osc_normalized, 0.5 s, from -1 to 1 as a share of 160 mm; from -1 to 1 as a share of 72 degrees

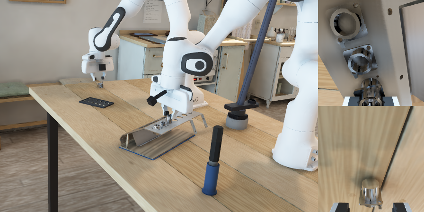R 340 -791 55, -3 17 -99, -98 -18 0, 46. L 450 75 140, 0 -1 -100, 13 -99 1, 24. Camera 1229 1119 595, -54 -78 -31, -83 55 8

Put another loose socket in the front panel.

[0.001, 0.001, 0.000, 0.000, 0.000, 0.000, -0.16, 0.003, 0.002, -0.032, 0.000, 0.000, 0.000, 1.00]
